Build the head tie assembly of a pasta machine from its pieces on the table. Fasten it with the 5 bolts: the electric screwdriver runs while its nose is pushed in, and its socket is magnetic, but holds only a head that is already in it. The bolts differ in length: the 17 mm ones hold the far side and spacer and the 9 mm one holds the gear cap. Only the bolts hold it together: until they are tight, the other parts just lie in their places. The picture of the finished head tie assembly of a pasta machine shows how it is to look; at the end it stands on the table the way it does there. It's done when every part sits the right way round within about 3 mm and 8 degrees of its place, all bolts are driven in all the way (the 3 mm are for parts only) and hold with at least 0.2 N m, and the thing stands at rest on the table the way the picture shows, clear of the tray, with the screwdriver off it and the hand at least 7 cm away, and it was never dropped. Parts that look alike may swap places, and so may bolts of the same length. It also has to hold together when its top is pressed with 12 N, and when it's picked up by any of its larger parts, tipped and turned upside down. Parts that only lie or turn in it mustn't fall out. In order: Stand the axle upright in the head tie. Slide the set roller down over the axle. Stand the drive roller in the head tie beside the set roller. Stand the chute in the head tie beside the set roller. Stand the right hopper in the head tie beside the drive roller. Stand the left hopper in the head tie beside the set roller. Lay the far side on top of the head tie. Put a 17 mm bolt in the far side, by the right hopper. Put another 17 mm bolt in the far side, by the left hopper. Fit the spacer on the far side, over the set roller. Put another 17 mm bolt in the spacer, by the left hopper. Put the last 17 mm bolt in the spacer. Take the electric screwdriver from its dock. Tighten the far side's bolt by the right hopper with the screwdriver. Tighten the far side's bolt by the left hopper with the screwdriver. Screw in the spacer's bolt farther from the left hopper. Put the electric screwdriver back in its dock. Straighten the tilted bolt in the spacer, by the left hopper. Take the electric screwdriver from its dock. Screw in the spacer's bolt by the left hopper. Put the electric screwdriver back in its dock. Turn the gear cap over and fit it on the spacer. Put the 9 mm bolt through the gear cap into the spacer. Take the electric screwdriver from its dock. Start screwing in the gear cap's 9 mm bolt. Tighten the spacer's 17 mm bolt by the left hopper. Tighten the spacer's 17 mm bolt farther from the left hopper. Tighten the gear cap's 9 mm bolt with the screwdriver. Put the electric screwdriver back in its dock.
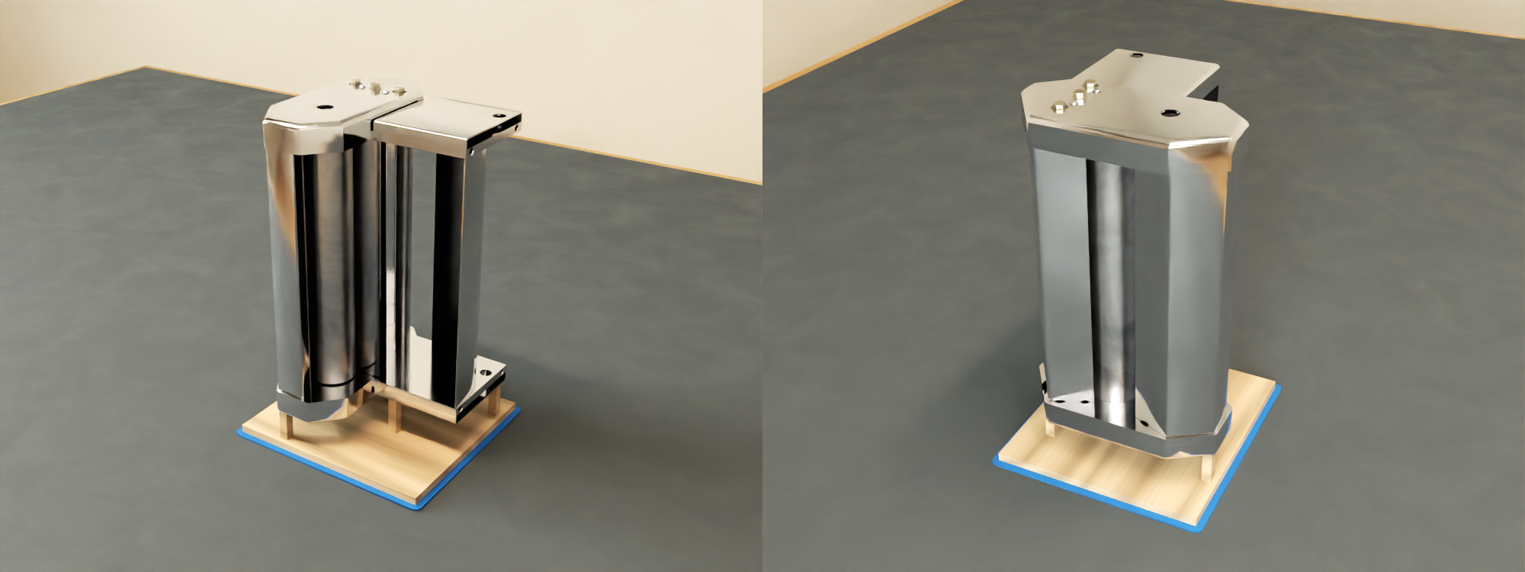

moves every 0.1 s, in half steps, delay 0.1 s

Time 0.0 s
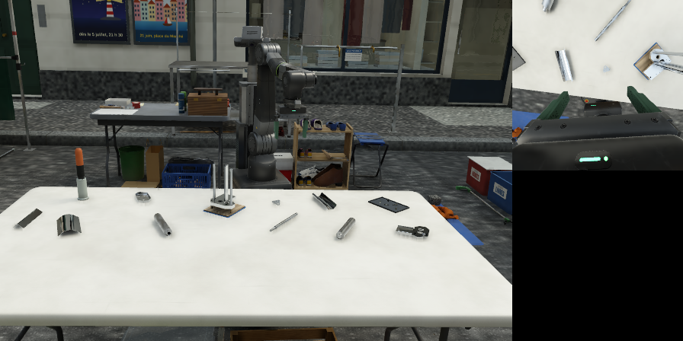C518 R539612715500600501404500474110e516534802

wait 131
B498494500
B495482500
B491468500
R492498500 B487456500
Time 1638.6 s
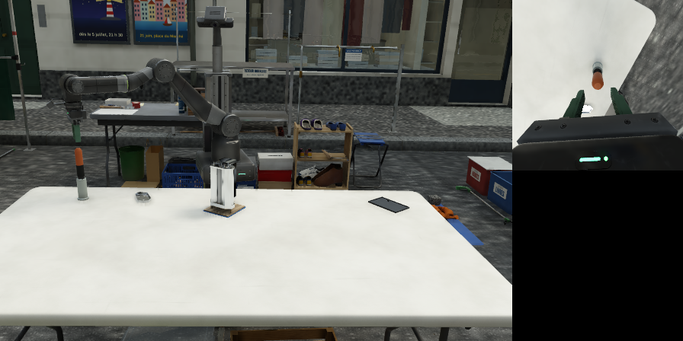C518 R317621720501600500452500588049e400551761

hold
R502498502
hold
B501505500
B504517500
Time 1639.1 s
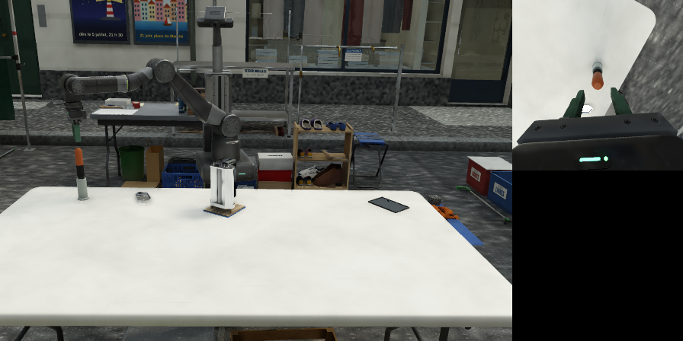C518 R317621720501600500452500588049e400551761

B508532500
B510544500
B511550500
B511548500
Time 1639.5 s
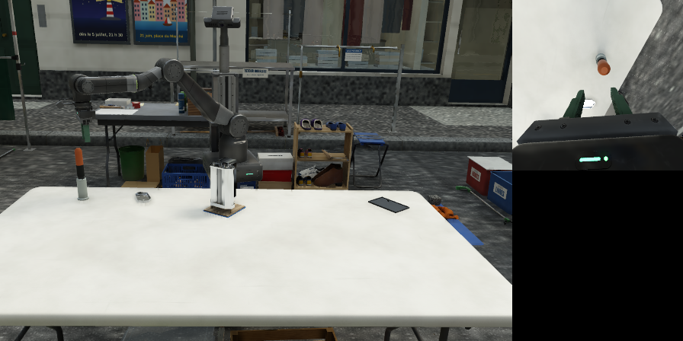C518 R333620721501600500452501588049e418550762

B510538500
B506524500
hold
hold
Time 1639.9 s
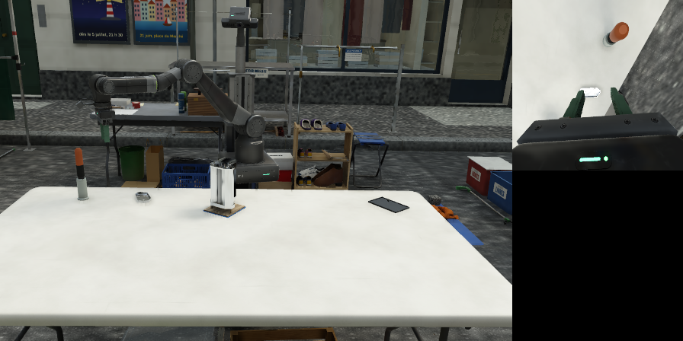C518 R347621721501600500452500588049e429551761

hold
hold
hold
hold
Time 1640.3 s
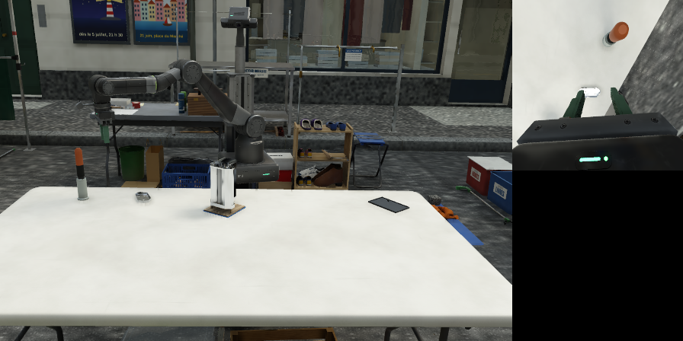C518 R346621721501600500452501588049e429551762

hold
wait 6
R504500502500502498520
R506504504498506496500
R508510505497512492500
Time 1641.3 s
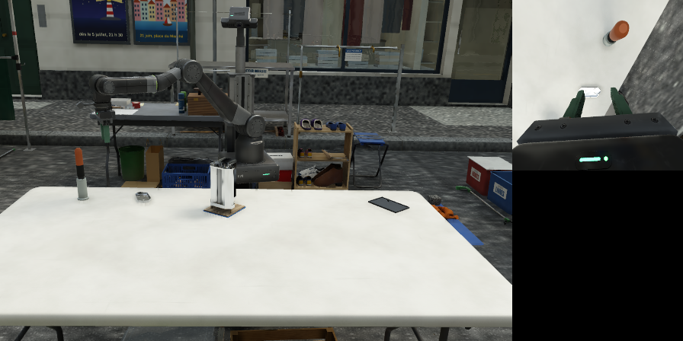C518 R347621721502600500452501588049e429551762

R511514509495516488500
R515518509495520484500
R519520513495522482500
R521524515493524480500
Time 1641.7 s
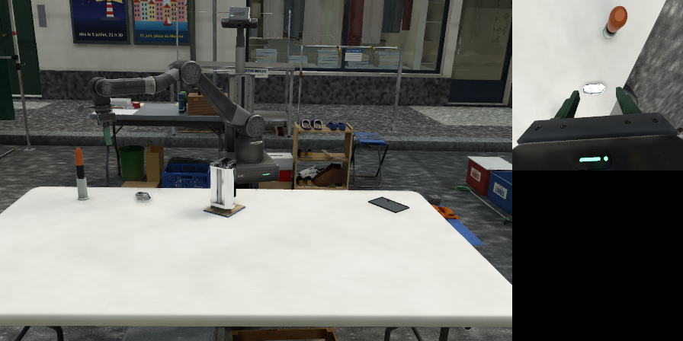C518 R349624722510599496463507593069e427552763

R523528517493528478500
R523530519493528478500
R525530516493528478500
R525528516493528478500
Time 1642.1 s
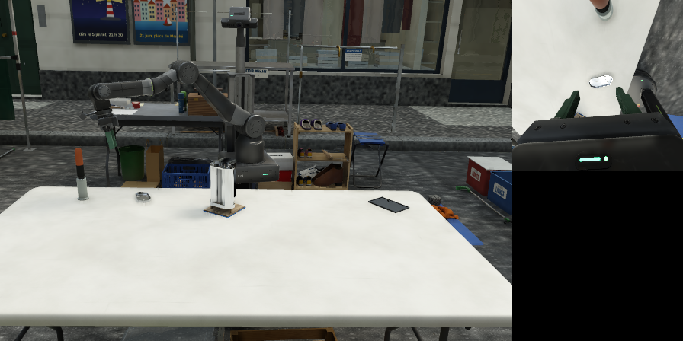C518 R354631726525596487487517598069e424553767

R523530517493528478500
R521532517493526478500
R521532517493526478500
R523532515493528478500
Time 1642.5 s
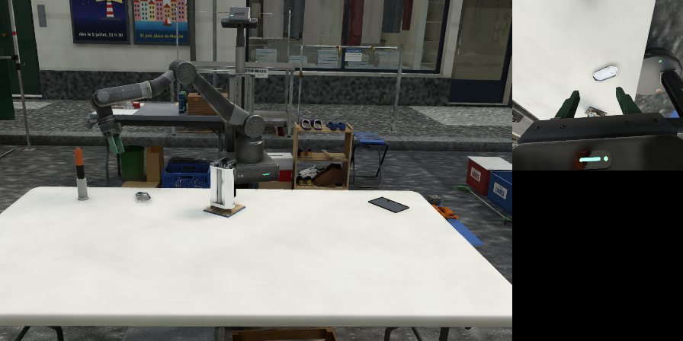C518 R359638729537590475510522597069e421553772

R523530515493528478500
R523530515493528478500
R521532515493528478500
R521532513493526478500
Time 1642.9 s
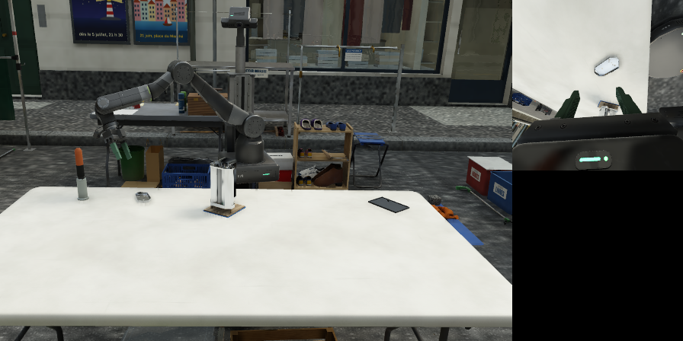C518 R363644732543582464532524592069e419554775

R521532513493526478500
R521532511493528478500
R521532509493528478500
R521534509493528478500
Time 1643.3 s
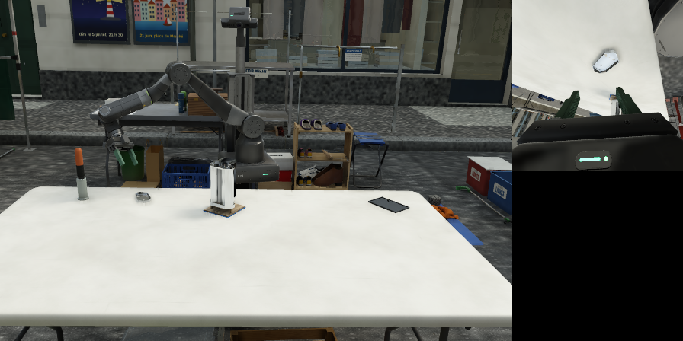C518 R367652734547572450554521582069e415556780

R521536509493528478500
R521536509493528478500
R518536505495526478500
R518536501495526478500
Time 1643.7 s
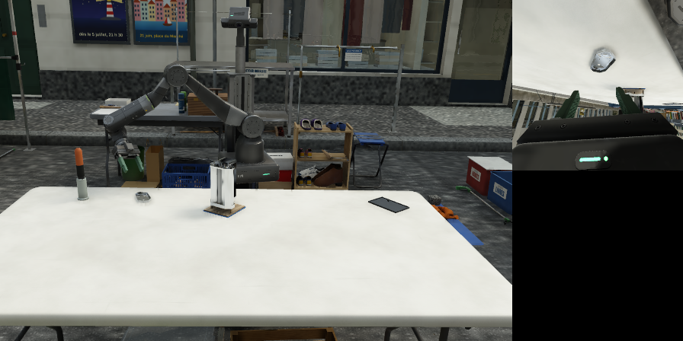C518 R371660736546561436573515567069e412558784

R516536499493526480500
R516534497493524482500
R514532493495522484500
R509530489495518486500
